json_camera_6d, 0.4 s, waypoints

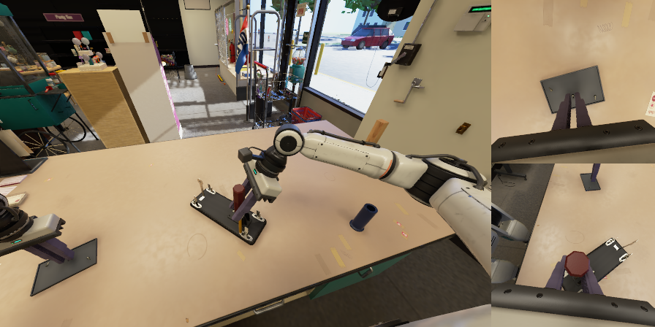R -29 140 485, -48 75 45, -26 -61 74, 30. L -560 289 507, 0 76 65, -89 30 -35, 11. Base. Head -14 40. Camera 572, 0 -77 -64
{"right": {"position": [-0.029, 0.140, 0.485], "rotation": [-0.836, -0.242, -0.492, -0.260, -0.615, 0.745], "gripper": 0.030}, "left": {"position": [-0.560, 0.289, 0.507], "rotation": [0.458, 0.576, -0.677, -0.889, 0.298, -0.348], "gripper": 0.011}, "base": [0.000, 0.000, 0.000], "head": [-0.250, 0.692]}

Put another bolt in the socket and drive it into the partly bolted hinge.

{"right": {"position": [-0.029, 0.144, 0.488], "rotation": [-0.837, -0.241, -0.491, -0.260, -0.615, 0.744], "gripper": 0.000}, "left": {"position": [-0.566, 0.269, 0.508], "rotation": [0.457, 0.611, -0.647, -0.889, 0.296, -0.350], "gripper": 0.009}, "base": [0.000, 0.000, 0.000], "head": [-0.250, 0.692]}
